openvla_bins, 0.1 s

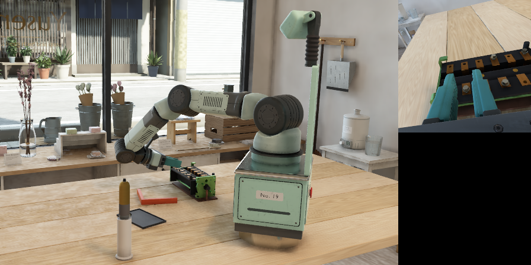R -91 120 2025, 84 23 48, 45 19 -87, 24. Camera 623, 3 -98 -20

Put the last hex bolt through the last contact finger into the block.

121 129 119 122 119 139 65
